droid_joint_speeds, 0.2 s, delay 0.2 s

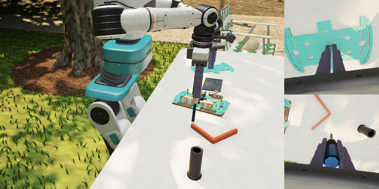R joints 128 66 -123 113 -75 87 42, 400 -332 222, -1 -1 -100, 1 -100 1, 28. L joints 61 72 -79 95 -100 75 -40, 422 434 17, -1 0 -100, -89 -46 1, 7. Torso joints 348. Base. Camera 451 -1186 658, -25 85 -47, 96 27 -1

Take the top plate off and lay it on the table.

[0.00, -0.01, 0.00, 0.00, 0.00, 0.00, 0.00, 0.86, -0.02, 0.00, 0.00, -0.02, 0.01, -0.03, -0.02, 0.86, 0.000, 0.000, 0.000, 0.00]
